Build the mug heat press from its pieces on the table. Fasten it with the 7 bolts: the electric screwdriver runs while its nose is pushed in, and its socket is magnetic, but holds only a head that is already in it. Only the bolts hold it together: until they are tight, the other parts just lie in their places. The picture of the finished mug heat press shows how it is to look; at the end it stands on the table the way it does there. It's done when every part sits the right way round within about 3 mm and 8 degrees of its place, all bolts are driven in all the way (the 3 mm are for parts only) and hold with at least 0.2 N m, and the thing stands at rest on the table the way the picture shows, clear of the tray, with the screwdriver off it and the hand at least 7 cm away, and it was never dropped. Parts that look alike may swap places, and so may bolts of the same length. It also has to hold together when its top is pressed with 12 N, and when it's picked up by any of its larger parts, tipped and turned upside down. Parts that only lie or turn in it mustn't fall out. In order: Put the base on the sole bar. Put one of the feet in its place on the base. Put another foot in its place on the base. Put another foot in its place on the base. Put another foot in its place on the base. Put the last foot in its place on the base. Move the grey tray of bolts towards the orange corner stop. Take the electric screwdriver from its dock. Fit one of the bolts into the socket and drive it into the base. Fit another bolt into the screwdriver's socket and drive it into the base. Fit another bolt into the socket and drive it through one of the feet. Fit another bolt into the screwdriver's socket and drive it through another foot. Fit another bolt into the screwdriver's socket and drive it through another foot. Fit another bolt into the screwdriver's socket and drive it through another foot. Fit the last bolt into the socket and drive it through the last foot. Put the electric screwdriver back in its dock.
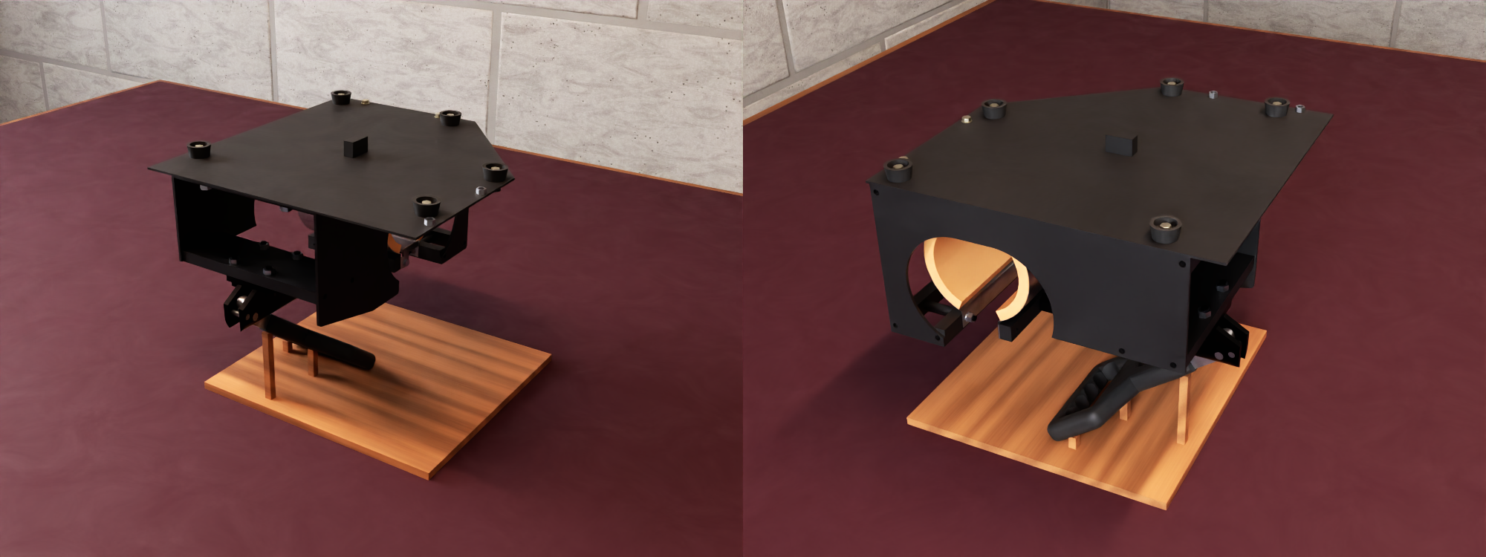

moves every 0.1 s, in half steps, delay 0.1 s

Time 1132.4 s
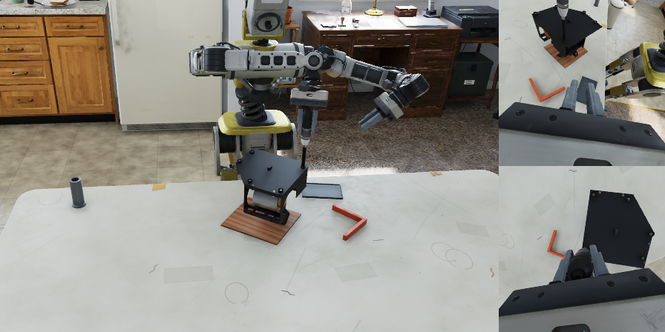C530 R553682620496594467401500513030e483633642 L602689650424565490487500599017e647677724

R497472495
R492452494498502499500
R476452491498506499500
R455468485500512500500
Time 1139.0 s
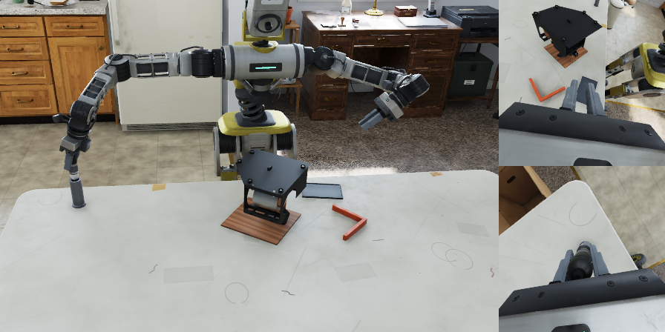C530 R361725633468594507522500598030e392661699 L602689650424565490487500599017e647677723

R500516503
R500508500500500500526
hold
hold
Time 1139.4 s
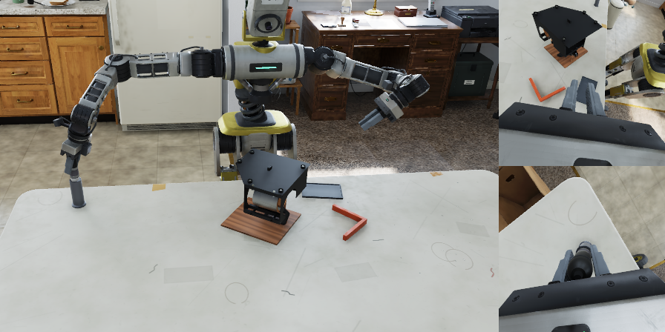C530 R361728633468594507522500598048e392661698 L602689650424565490487500599017e647677724

R498500499
hold
hold
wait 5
R500494500
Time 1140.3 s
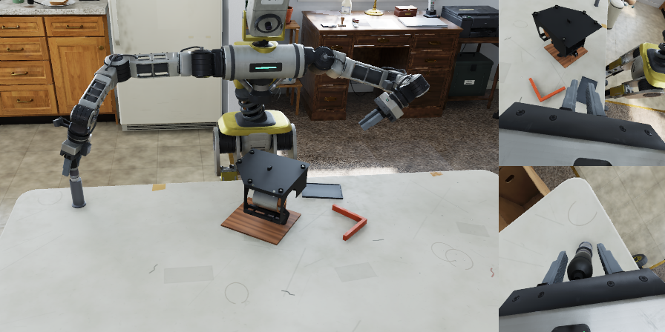C530 R360728633468594507522500598056e392661698 L602689650424565490487500599017e647677723

R502484501
R503468503
R504454501
R506446500
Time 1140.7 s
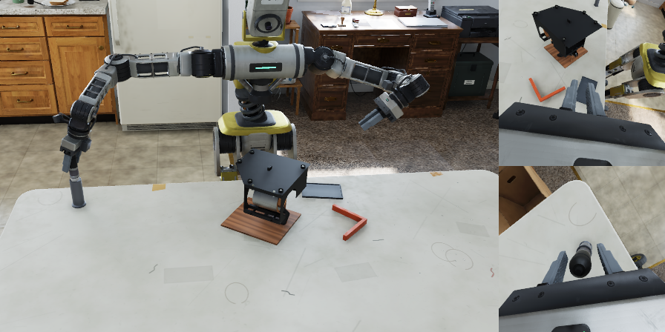C530 R361723633468594507522500598056e392661699 L602689650424565490487500599017e647677723

R507442498
R507440498
R506440500
R507448498
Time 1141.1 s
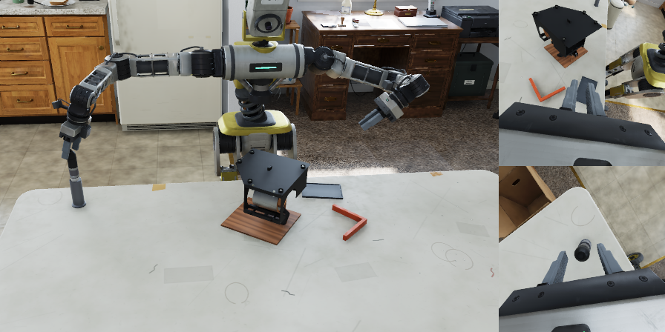C530 R362711633468594507522501598056e391661700 L602689650424565490487500599017e647677723

R505460497
R504476498
R501490498
hold
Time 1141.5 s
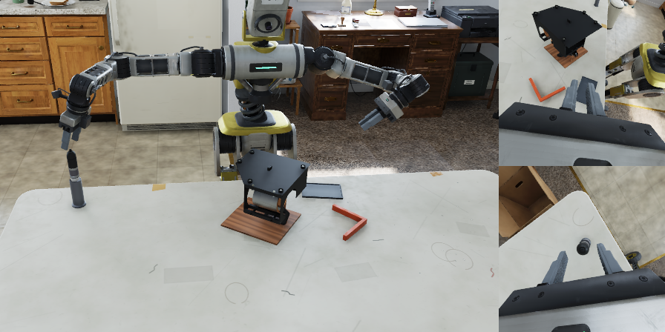C530 R363703632468594507522500598056e392660699 L602689650424565490487500599017e647677723

hold
R500500500
hold
hold
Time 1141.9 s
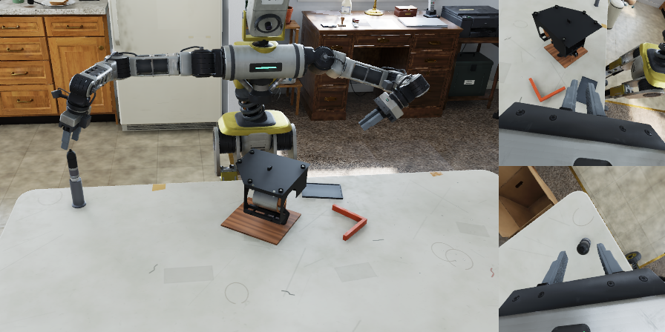C530 R363703632468594507522500598056e392660699 L602689650424565490487500599017e647677723

hold
hold
hold
hold
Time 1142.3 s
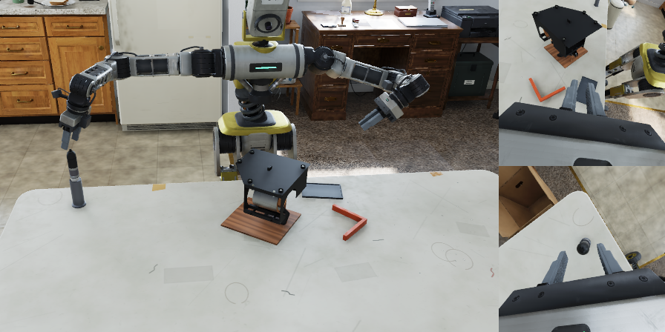C530 R363703632468594507522500598056e392660699 L602689650424565490487500599017e647677723

done
